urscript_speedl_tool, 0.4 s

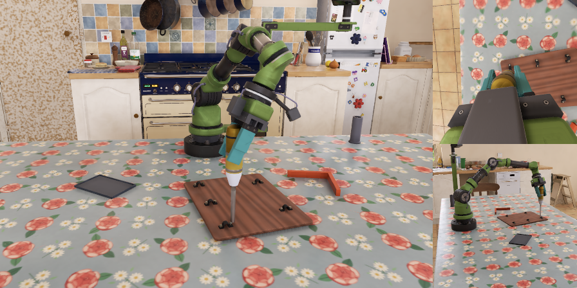R 32 248 700, -41 89 -18, -31 5 95, 41. Camera 433, 0 31 95, 100 -1 0

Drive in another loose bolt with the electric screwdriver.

speedl(in_tool([-0.002, 0.000, 0.006, 0.00, 0.00, 0.00]), a=5)
rq_move(251)
